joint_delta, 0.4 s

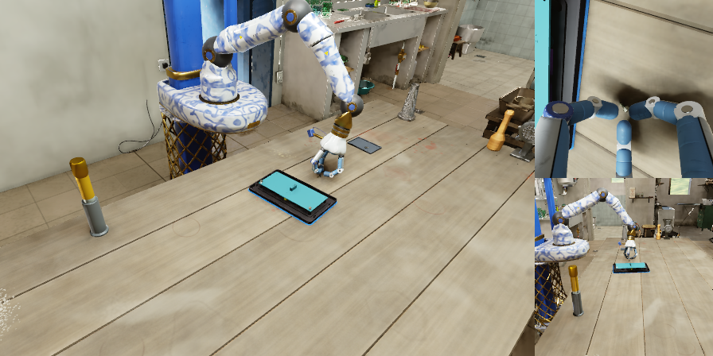R joints -21 56 -3 87 -20 49 -45, 537 84 15, -7 -34 -94, 18 92 -34, 15, tips 0 -16 133, 13 8 132, -13 8 133. Torso joints 531. Base. Camera 1141 -741 679, -60 56 -57, 67 75 4

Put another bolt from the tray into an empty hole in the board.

R501509499501499490502501t500500500i500500500m500500500
